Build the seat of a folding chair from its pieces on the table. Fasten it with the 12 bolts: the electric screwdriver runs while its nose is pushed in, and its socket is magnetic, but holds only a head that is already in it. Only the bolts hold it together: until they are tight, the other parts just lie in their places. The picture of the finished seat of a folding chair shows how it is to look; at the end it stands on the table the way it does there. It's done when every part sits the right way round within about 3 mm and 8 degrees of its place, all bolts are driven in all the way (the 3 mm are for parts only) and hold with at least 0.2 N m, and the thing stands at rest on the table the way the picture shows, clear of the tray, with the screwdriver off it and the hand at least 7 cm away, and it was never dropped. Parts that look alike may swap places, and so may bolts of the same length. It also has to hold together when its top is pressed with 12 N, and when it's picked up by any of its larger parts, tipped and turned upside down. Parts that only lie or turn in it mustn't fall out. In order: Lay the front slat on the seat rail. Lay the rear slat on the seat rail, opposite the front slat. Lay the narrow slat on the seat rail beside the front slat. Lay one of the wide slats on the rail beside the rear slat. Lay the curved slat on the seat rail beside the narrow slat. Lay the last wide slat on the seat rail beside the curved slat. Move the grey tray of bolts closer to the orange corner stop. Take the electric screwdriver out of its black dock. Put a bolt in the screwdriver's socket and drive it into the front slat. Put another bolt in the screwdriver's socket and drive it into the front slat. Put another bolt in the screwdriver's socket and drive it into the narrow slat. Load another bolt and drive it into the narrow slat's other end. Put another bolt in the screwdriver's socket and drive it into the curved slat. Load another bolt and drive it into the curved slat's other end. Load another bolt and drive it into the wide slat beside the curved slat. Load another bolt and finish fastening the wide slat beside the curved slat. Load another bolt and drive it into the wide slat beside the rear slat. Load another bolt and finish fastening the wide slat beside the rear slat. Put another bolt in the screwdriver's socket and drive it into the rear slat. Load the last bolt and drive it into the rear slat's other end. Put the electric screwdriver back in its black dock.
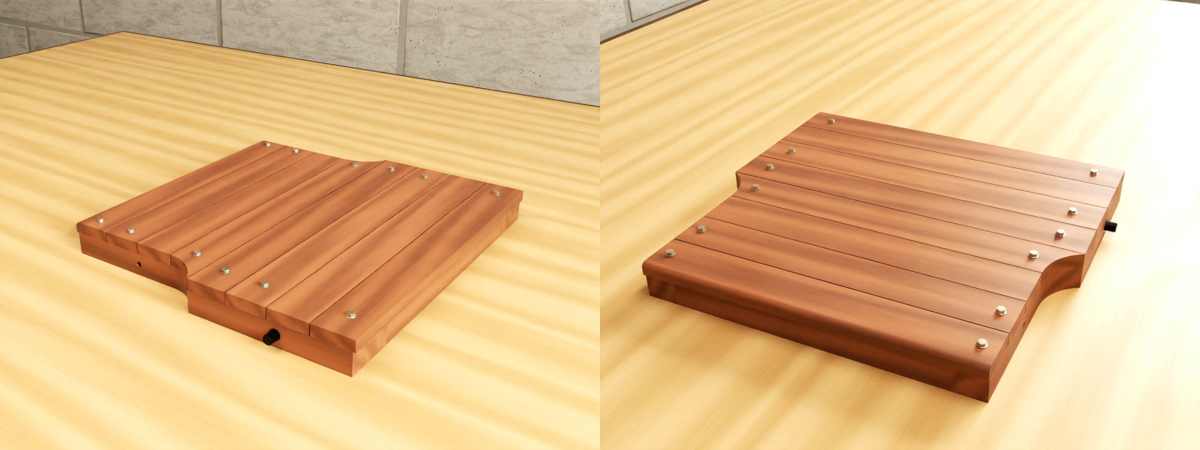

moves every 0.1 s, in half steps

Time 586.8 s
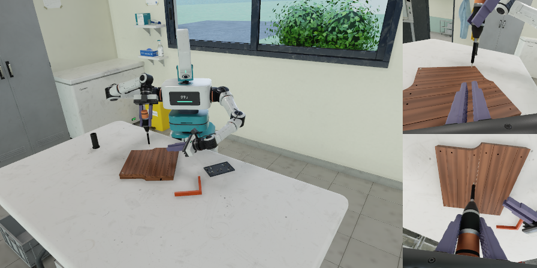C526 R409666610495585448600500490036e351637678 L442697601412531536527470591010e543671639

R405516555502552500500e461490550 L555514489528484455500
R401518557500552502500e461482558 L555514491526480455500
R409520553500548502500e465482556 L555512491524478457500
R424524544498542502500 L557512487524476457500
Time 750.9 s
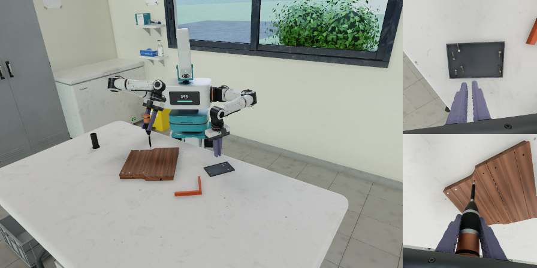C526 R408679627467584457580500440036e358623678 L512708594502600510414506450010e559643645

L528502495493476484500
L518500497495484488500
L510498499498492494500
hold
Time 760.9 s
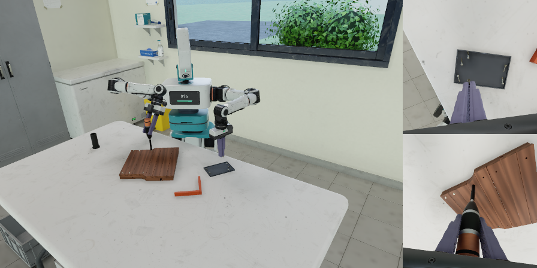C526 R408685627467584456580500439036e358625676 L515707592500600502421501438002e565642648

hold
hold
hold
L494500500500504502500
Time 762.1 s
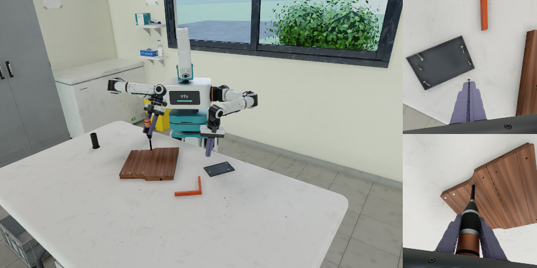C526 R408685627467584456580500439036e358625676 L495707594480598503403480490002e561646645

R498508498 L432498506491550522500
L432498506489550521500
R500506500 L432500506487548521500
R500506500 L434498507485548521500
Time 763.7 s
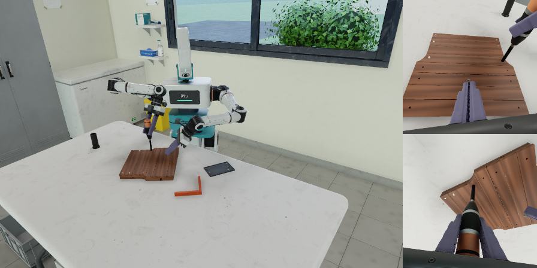C526 R408686627467584457580500439036e358625676 L436704600430571510496483598002e543665638

R500508500 L446506503471528521500
L458516502477522517500
L470524500485516511500
L484532499492508508500
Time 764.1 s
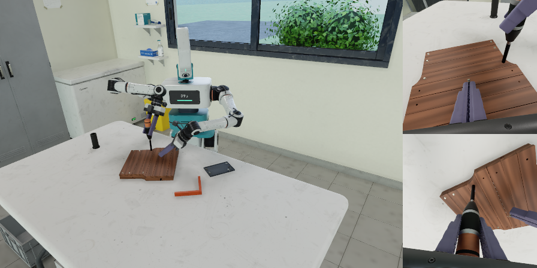C526 R408686627468584456580500440036e358625676 L428708600424565511513498599002e539671638

L492534502
L498528502498500500500
R500508500 L500520500
L500514500
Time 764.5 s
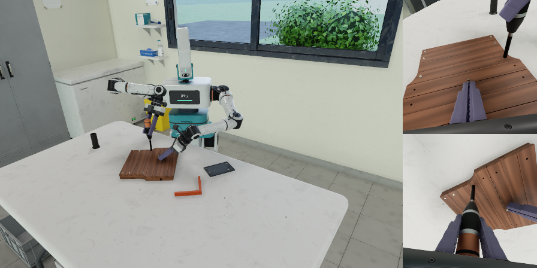C526 R408686627467584457580500439036e358625676 L428713600424564510513500599002e538675639

L500508500
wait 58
L500506500
L500508500
hold
hold
hold
hold
hold
hold
hold
hold
hold
hold
R500504500
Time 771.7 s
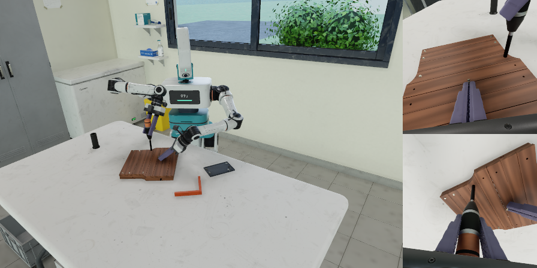C526 R408686627467584456580500439036e358625676 L428713600424564510513500599002e538675639

R500500500
R500492500
R500482500
R500462498500498500500
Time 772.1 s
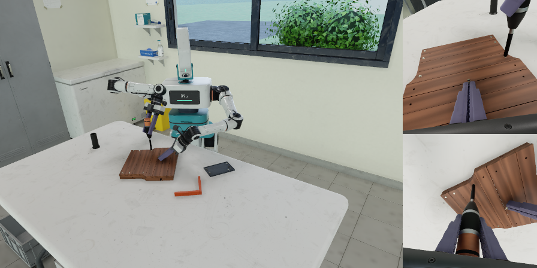C526 R408683627467584457580500440036e358625676 L428713600424564510513500599002e538675639

R502446494500496500500
R509438484502486500500 L500500500
R515432473502476498500 L500488500
R522434463502464498500 L498470504502504504500
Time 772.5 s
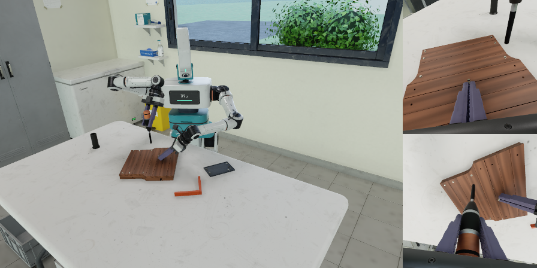C526 R410670622474585454587500451036e358621678 L428712600424564510513500599002e538675639

R528436453502454498500 L494456508505508512500
R531440448500450500500 L487454511507512524500
R531444446498448500500 L483456515510514533500
R531452448496448500500 L481464519512518541500
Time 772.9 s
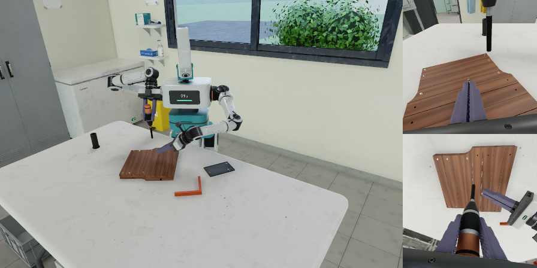C526 R417657611493585449599500487036e358621679 L425702603415547522523497597002e537677639

R528460453496452500500 L481470523512520547500
R524478463494464502500e500504496 L481476521512518545500
R519496475494474502500 L483480519512516539500
R509512486496486500500 L487486515509512528500
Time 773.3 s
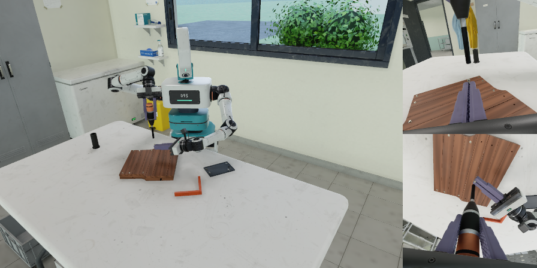C526 R422654604506584446599501512036e358622677 L421697607408517536536498593002e529687642

R502520496500494498500 L491492510505508518500
R500520502 L496494504
R500514502 L498498502500500502500
hold
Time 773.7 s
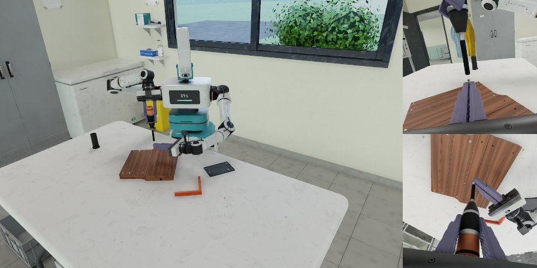C526 R422658604507584446599500513036e356625677 L420696608408511538538500592002e526689643

L500502500500500500500
hold
hold
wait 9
R500500500
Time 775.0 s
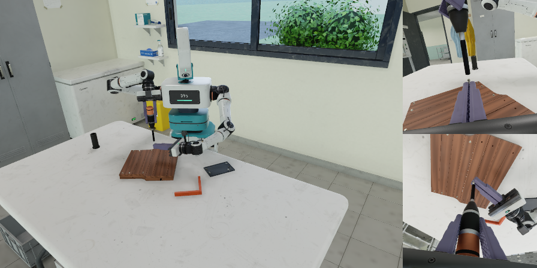C526 R422658604507584446599500513036e356625677 L420696608408511538538499592002e526689643

R500506502
R500510502
R498512502 L500498500
R498512502
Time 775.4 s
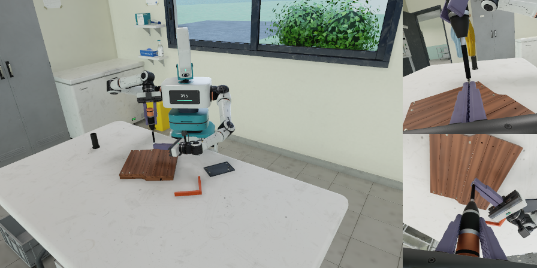C526 R422661604507584446599500513036e356626677 L420696608408511538538499592002e526689643

R498512502
R500514500
R500516500
R500516502
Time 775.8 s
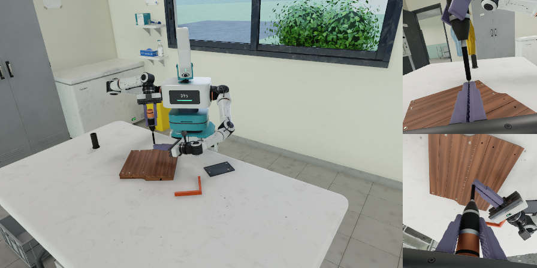C526 R422663604507584446599500513036e355627677 L420697608408512538538499592002e526689643

R500516502
R500514500
R502510500
hold
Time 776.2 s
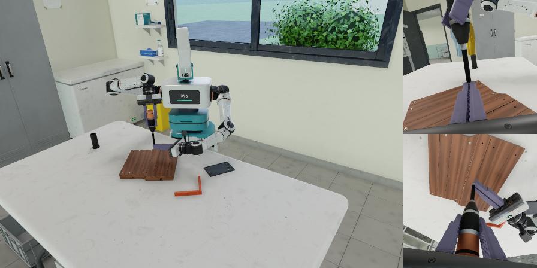C526 R422664604507584446599500513036e355628677 L420696608408512538539499592002e526689643

R502504500
R502502500
R502500500
hold
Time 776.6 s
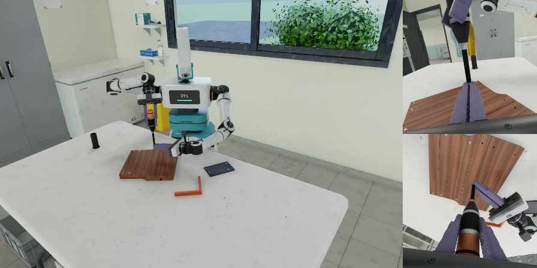C526 R422663604507584446599500513036e355627677 L420696608408512538539500592002e526689643

hold
R502504500500500500500
hold
hold
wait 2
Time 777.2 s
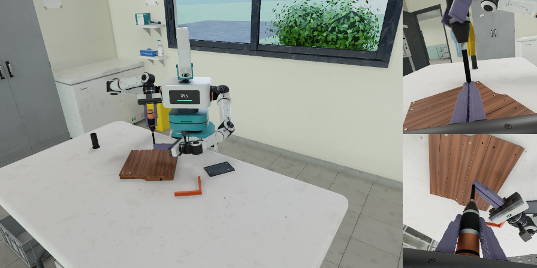C526 R422663604507584446599501513036e355627677 L420696608408512538538500592001e526689643

hold
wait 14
L500498500500500502514
L500498500500500502513
hold
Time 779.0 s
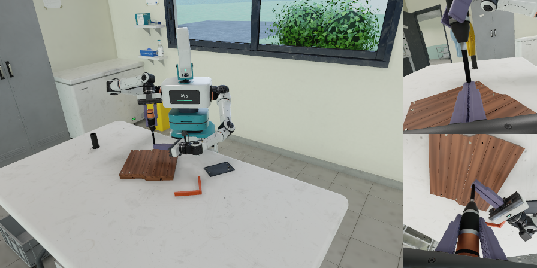C526 R422663604507584446599501513036e355627677 L420696608408511538539500592001e526689643

hold
hold
hold
hold
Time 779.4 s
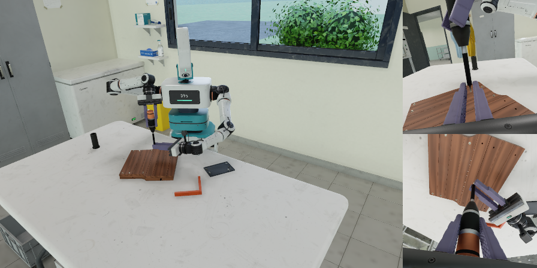C526 R422664604507584446599500513036e355628677 L420695608408511538539500592014e526689643

L506502498
L514500497
L524498491502500498500
R500498500 L535498488504500494500
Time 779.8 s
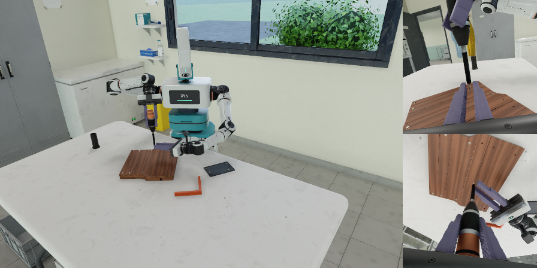C526 R422664604507584446599500513036e355628677 L423695607408511538538499592014e527689643

R498500492500504500500 L547500484509498488500
R497502480500508500500 L555500483511496483496
R496504462502514500500 L561504485517494475500
R495508444502520500500 L561506491524492467500
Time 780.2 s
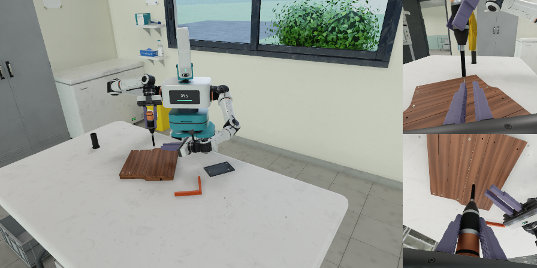C526 R421665599504584446600500507036e358627674 L434696604409519537535486593014e536686642

R492514421500528500500 L560510493526490461506
R487518405498534500500 L560512495528488457500
R487520399498536500500 L560512495530484456500
R489522401498536502500 L562512497528482457500
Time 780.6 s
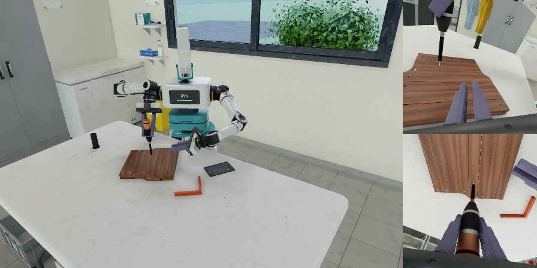C526 R419669580491585448599500484036e371628665 L448698602415539535517458589010e546678642

R492524415496532502500 L562514497526480457500
R493526434496526502500 L562514495526478457500
R494526454496518500500 L560512495526476457500
R497526472496512500500 L560512495524474459500
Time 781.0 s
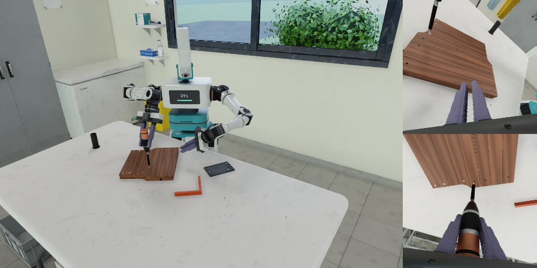C526 R417675565480584450593500464036e387632658 L461701601425559531486440579010e554670642

R499522488 L560510495522470459500
R500516496 L562508495520468459500
R500506500500500500500 L560506495518466461500
R500500502 L560508495516466463500
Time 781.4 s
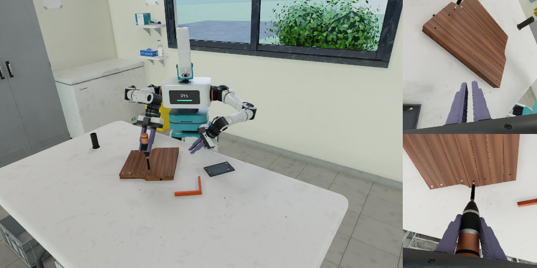C526 R417679563479584449592500462036e388634657 L474703600439575525450439561010e560663644

L562508497516464463500
L564508497514462463500
L564508495512460463500
L566510495510460464500e517466511
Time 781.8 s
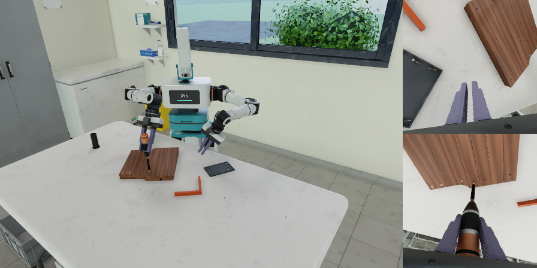C526 R417679563479584450592500462036e388634657 L488705599455588518420452536010e564656646

L564508493508458466500
L564506493506456466500
L562508495502456466500
L564508493500456468500
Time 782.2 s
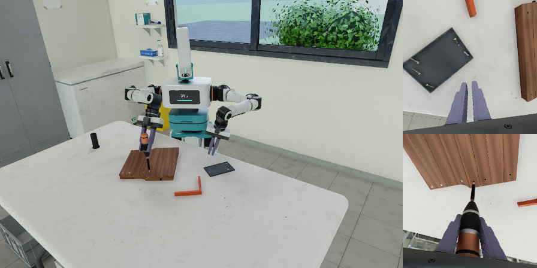C526 R417679563479584450592500462036e388634657 L502707598474596511404474505010e568650649

L562506493500456470500
L562506493497458472500
L554504495495462476500
L542504498495468480500
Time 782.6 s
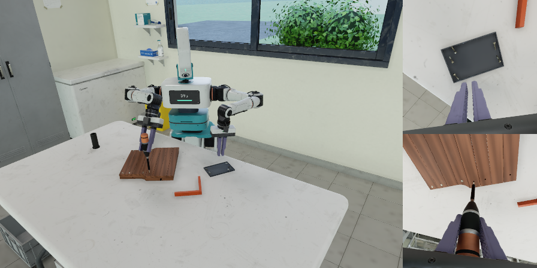C526 R417679563479584450592500462036e388634657 L516709597492600504404493474010e570647651

L528502497497478486500
L518502497498486492500
L510500499498494496500
hold
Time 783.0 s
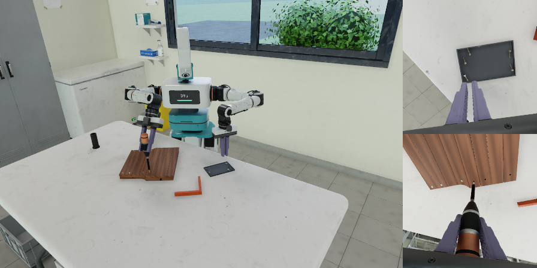C526 R417679563479584450592500462036e388634657 L520709596499600501407500463010e571647651

hold
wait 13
L500500500
L494500496
L485500487
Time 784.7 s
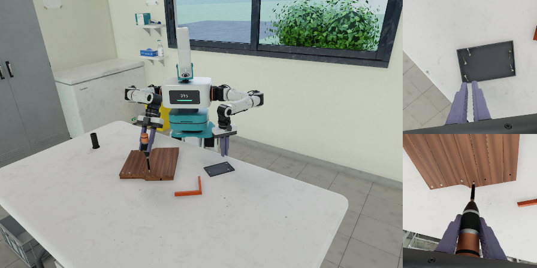C526 R417679563479584450592500462036e388634657 L520709596500600501407500463010e571646651

L469500472
L456502460500502500500
L441500449500504500500
L431496440500504500500
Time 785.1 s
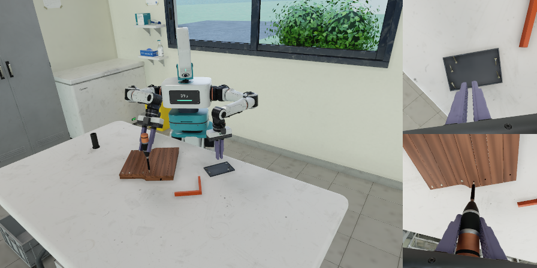C526 R417679563479584450592500462036e388634657 L510709588499600502407500464010e559646644

L437496443498504500500
L449498449498504500500
L462498464
L473500479498502500500
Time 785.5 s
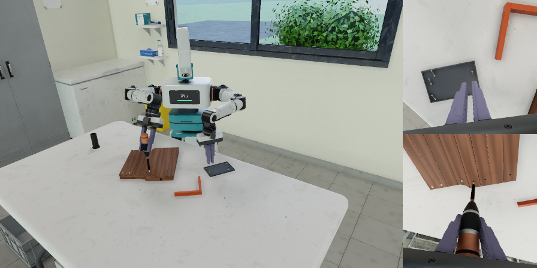C526 R417679563479584450592500462036e388634657 L499709577500600502406500467010e542646638

L489500489
hold
hold
L500500500
hold
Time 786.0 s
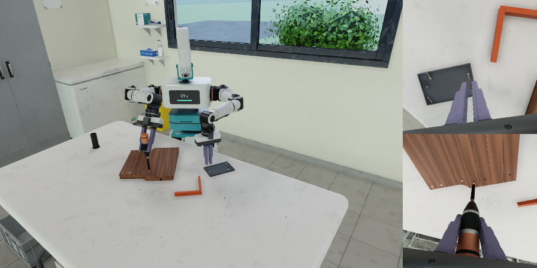C526 R417679563479584450592500462036e388634657 L497709576500600501405500467010e539646637

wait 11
L500502498
L502508494500498500500
L505520490500494500503
L507532484498492500500
